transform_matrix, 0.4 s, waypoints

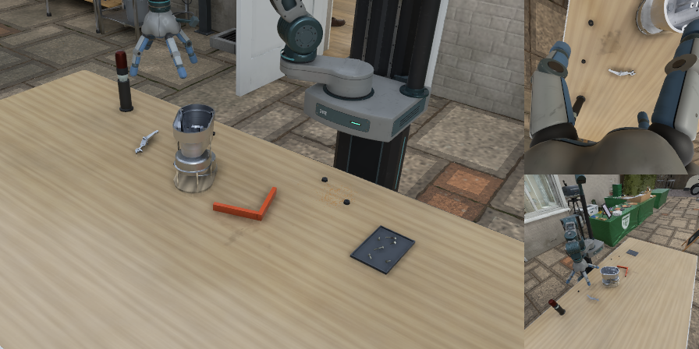R 443 -400 251, -1 1 -100, 94 -35 -1, 160, tips 0 -93 158, 124 0 138, 0 93 158, -124 0 138. Base. Camera 1530 742 888, -68 -49 -54, -60 80 3
matrix: 0.351 0.936 -0.007 0.443 0.936 -0.351 0.006 -0.400 0.003 -0.009 -1.000 0.251; gripper: 0.160; thumb: 0.000 -0.093 0.158; index: 0.124 0.000 0.138; middle: 0.000 0.093 0.158; ring: -0.124 0.000 0.138
base: 0.000 0.000 0.000

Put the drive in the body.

matrix: 0.769 0.639 0.003 0.486 0.639 -0.769 -0.001 -0.421 0.002 0.002 -1.000 0.170
